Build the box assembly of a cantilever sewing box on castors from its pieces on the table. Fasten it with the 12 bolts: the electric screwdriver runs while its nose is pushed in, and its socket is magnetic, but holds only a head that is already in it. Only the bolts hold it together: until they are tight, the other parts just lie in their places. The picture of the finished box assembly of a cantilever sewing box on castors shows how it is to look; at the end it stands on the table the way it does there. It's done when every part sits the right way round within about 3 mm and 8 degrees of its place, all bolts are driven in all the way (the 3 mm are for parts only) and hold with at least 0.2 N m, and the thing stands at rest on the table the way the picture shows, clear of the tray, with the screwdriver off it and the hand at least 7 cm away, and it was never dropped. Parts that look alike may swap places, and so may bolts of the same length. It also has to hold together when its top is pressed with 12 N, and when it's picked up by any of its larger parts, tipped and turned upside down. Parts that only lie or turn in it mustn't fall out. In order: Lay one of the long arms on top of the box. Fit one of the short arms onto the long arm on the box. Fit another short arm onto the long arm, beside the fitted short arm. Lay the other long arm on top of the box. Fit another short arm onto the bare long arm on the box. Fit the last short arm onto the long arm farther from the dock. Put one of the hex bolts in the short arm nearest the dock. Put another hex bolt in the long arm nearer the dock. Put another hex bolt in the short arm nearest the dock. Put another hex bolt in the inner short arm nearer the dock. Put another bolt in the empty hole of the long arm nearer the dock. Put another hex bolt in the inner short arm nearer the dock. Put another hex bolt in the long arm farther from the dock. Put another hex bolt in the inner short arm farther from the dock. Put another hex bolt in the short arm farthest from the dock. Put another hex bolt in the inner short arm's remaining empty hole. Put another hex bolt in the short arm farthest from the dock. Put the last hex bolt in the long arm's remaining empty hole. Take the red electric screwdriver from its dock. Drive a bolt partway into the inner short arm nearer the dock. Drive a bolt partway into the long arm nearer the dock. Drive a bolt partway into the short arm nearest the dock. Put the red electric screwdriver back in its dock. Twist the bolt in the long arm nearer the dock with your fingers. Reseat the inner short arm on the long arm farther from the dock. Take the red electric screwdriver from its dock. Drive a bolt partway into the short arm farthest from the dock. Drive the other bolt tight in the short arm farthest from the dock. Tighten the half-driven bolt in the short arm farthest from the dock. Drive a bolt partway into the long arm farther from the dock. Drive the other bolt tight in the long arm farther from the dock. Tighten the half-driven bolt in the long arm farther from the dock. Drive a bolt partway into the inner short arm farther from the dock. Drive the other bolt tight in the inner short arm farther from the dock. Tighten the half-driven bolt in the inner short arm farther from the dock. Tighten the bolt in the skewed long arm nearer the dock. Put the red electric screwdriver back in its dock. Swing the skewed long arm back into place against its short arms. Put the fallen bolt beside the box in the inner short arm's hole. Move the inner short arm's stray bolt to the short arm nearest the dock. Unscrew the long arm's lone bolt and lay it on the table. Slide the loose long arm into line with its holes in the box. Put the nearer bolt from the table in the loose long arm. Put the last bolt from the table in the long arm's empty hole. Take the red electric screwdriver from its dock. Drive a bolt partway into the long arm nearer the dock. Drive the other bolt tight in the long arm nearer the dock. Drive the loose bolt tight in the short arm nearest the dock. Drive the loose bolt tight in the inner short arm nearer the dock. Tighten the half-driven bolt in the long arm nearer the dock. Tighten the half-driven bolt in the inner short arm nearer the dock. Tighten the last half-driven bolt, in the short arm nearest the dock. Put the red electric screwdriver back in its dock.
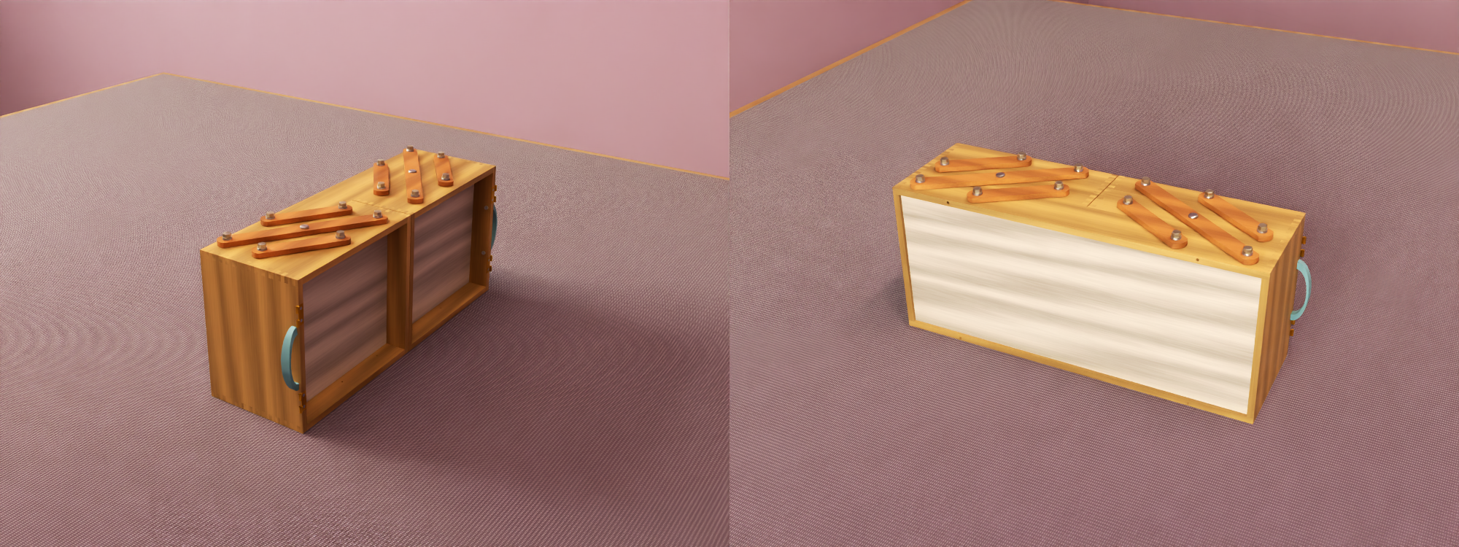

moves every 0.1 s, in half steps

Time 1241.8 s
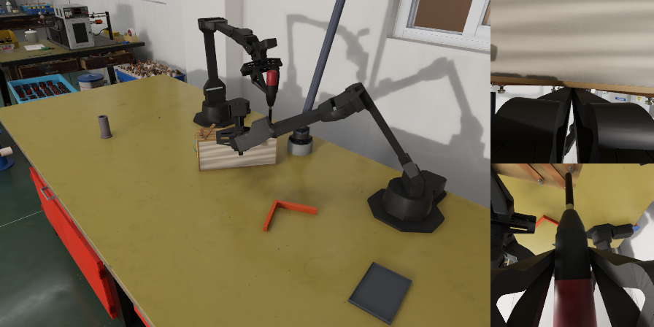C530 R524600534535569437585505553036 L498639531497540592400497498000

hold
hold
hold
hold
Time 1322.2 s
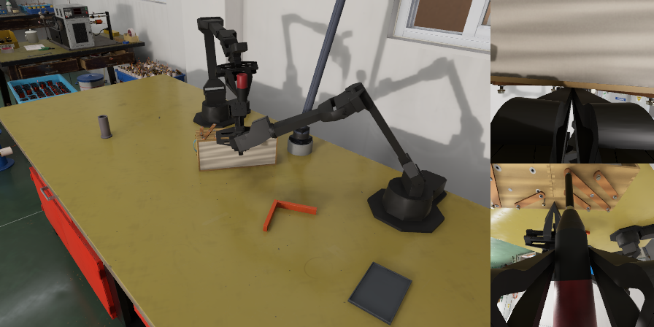C530 R499604538522571433594504535035 L498639531497540592400497498000

hold
hold
hold
R499498502500500500500
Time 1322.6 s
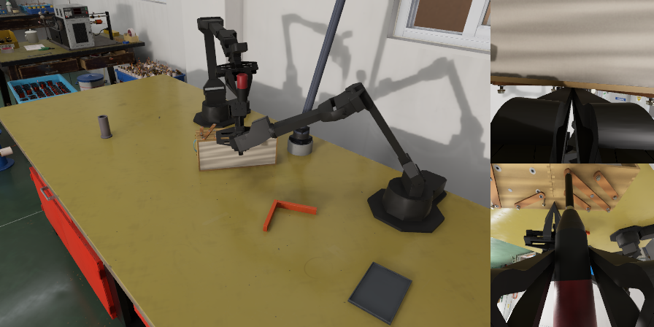C530 R499604538522571433594504535035 L498639531497540592400497498000

R498482504494500499500
R498474504490500498500
R499472502
hold
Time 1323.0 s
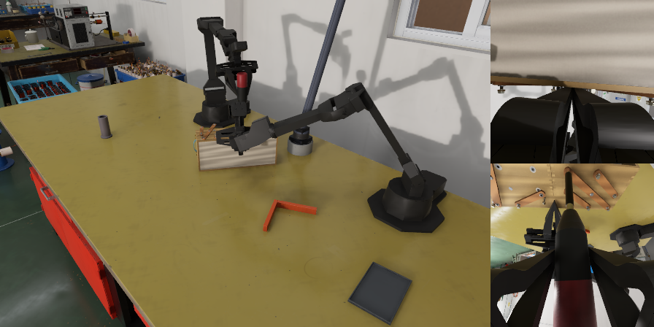C530 R499603538522571433594504535035 L498639531497540592400497498000

R498474499492500499500
hold
hold
hold
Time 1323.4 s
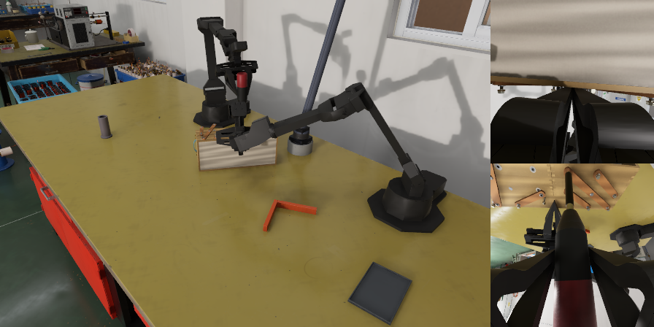C530 R499603538522570433594504535035 L498639531497540592400497498000

hold
hold
hold
hold
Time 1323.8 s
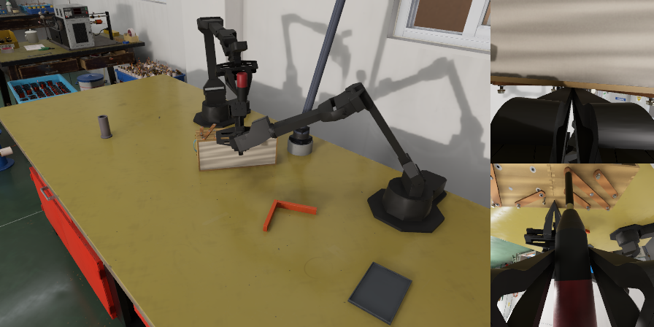C530 R499603538522570433594504535035 L498639531497540592400497498000

R498472499
R500460496488500497500
R501450494486500496500
R501440494485500495500
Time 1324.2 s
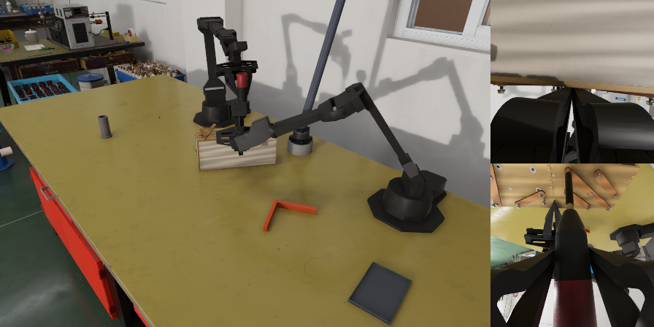C530 R499603538522570433594504535035 L498639531497540592400497498000

R501434494
R501428494
R501428494
R499438497488500497500
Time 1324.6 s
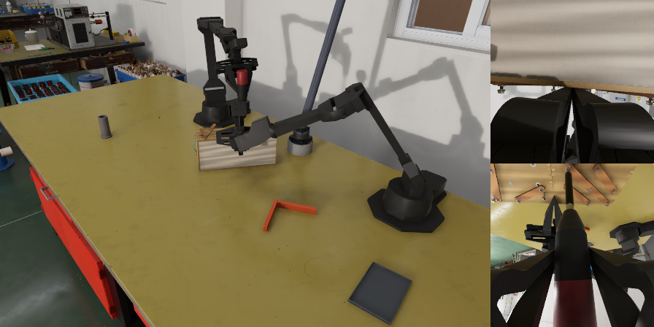C530 R499600538522570432594504535035 L498639531497540592400497498000

R498446499
hold
hold
hold
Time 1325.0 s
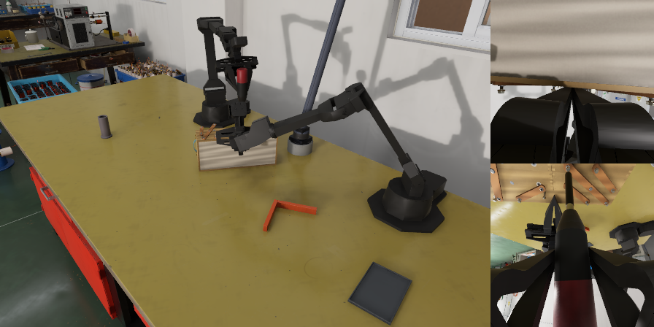C530 R499600538522570432594504535035 L498639531497540592400497498000

hold
hold
hold
hold
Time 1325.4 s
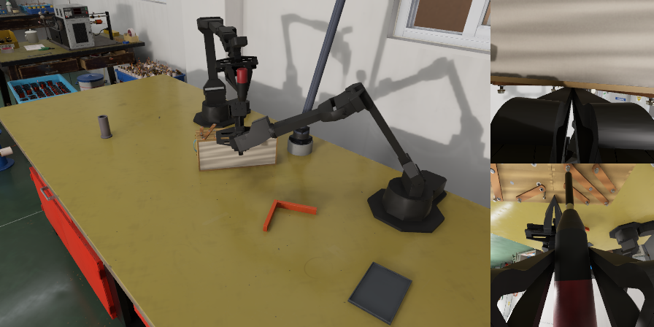C530 R499600538522570432594504535035 L498639531497540592400497498000

hold
hold
hold
hold
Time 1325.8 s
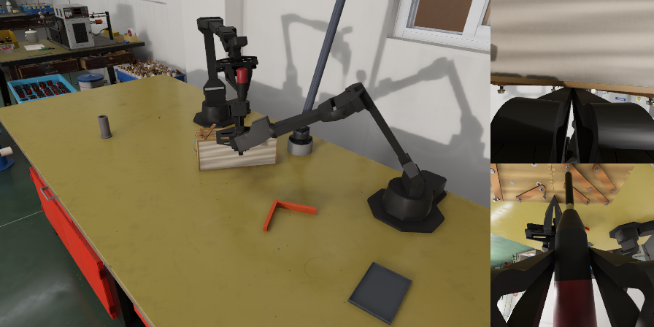C530 R499599538522570432594504535035 L498639531497540592400497498000

hold
hold
hold
hold
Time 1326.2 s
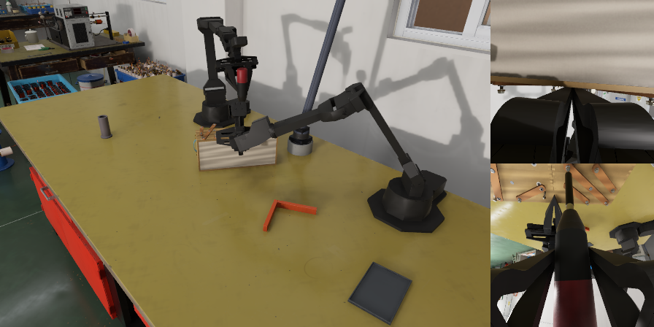C530 R499599538522570432594504535035 L498639531497540592400497498000

hold
hold
hold
hold
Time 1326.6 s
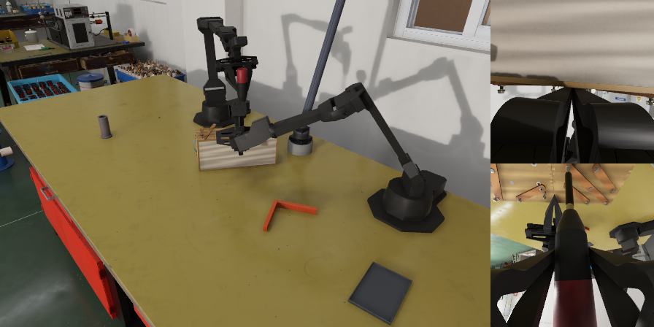C530 R499599538522570432594504535035 L498639531497540592400497498000

hold
hold
hold
hold
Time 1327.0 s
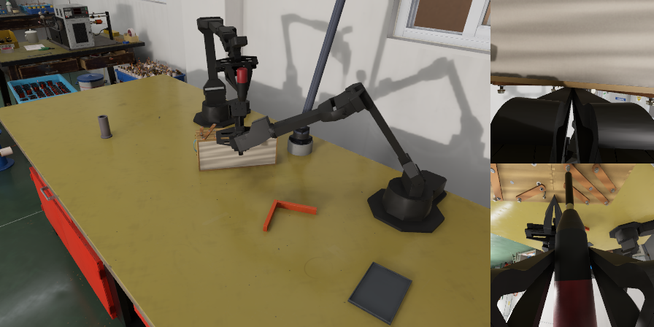C530 R499599538522570432594504535035 L498639531497540592400497498000

hold
hold
hold
hold
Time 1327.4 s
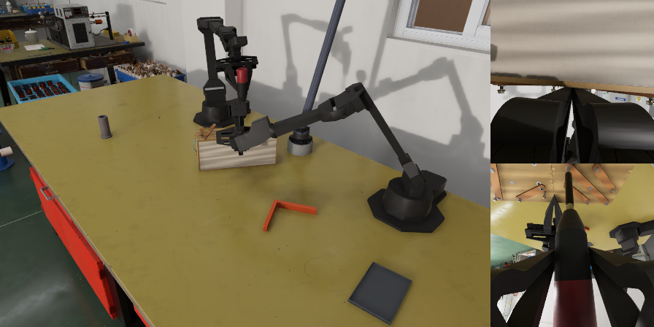C530 R499599538522570432594504535035 L498639531497540592400497498000

hold
hold
hold
hold
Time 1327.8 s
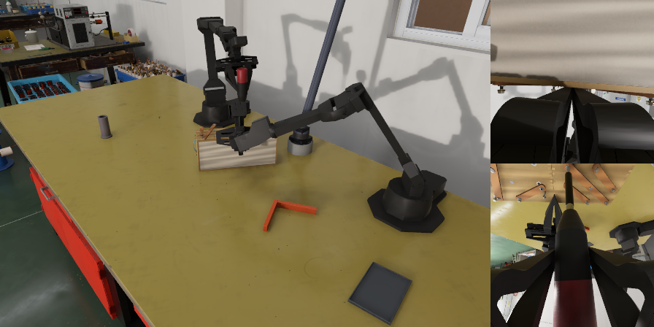C530 R499599538522570432594504535035 L498639531497540592400497498000

hold
hold
hold
hold
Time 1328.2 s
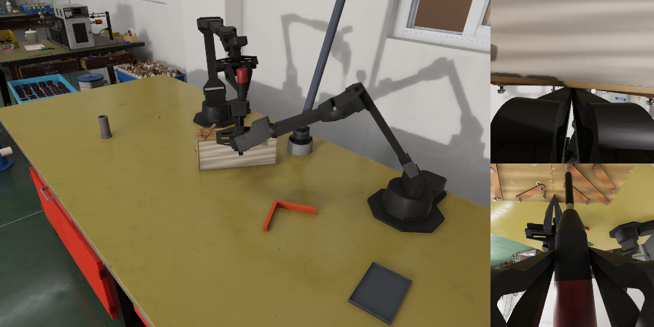C530 R499599538522570432594504535035 L498639531497540592400497498000

R502454496
R507456494
R517458490491498496500
R535456485491494496500
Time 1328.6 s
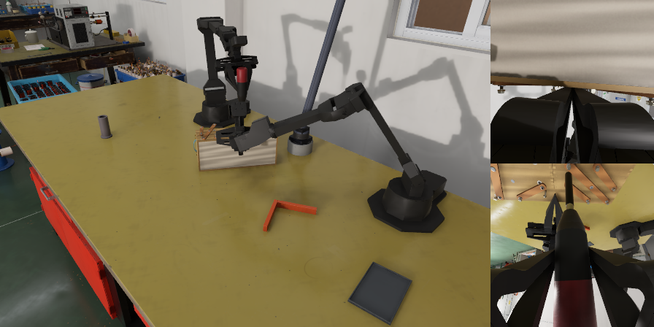C530 R498599538522570432594505534035 L498639531497540592400497498000

R554458476491490496500
R572460471491486496500
R583460467490484498500
R591460464490484498500
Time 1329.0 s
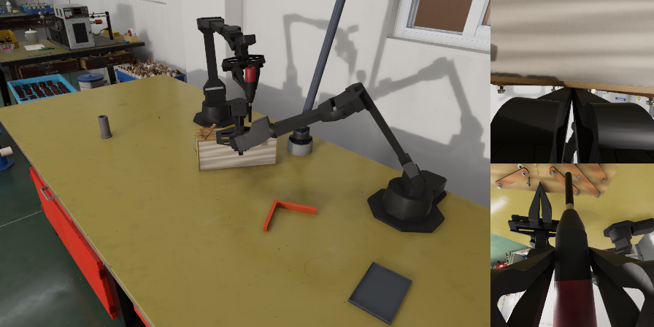C530 R507597534526570433591505540035 L498639531497540592400497498000

R592460465489484495500
R592460466489484495500
R584464469491484496500
R570470474491486496500
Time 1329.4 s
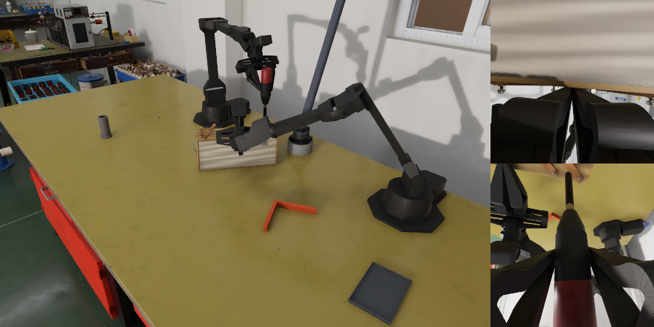C530 R520597530531569435588505548035 L498639531497540592400497498000

R555476481
R537474486491492496500
R525468487
R518462488
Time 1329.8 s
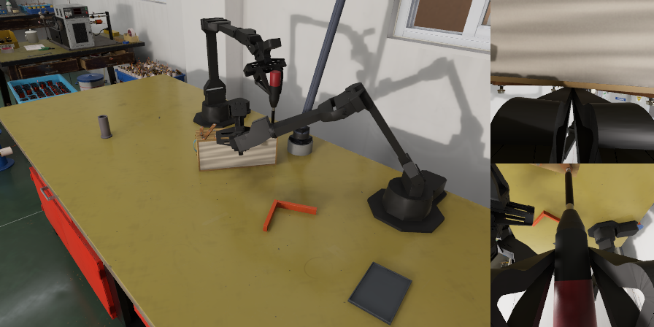C530 R526599528533570437586505551035 L498639531497540592400497498000

R513458490487498494500
hold
hold
hold
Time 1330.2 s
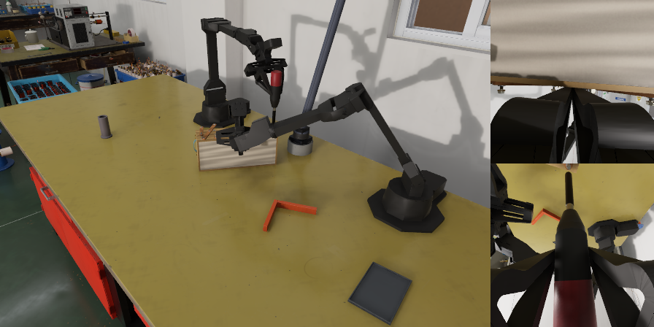C530 R527598527534569436586506551035 L498639531497540592400497498000

R510462498492498494500
hold
hold
hold
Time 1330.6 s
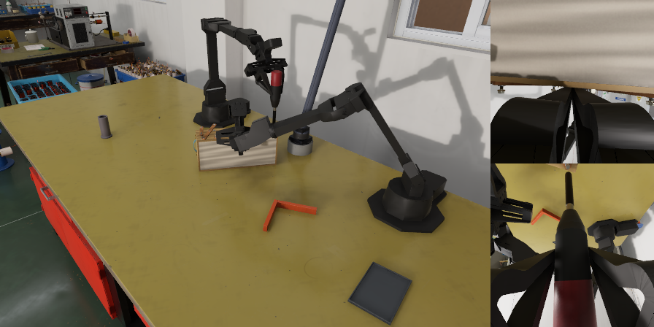C530 R527598527534569436586506552035 L498639531497540592400497498000

hold
hold
hold
hold
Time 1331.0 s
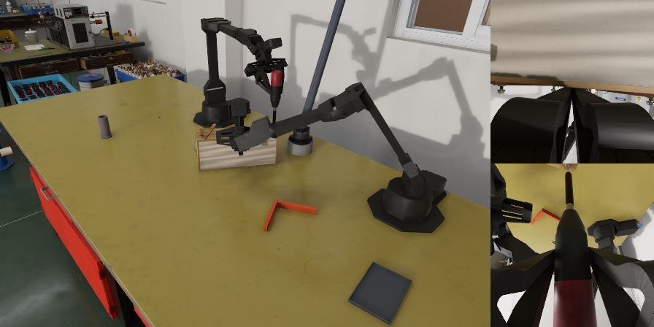C530 R527598527534569436586505552035 L498639531497540592400497498000

hold
hold
hold
hold
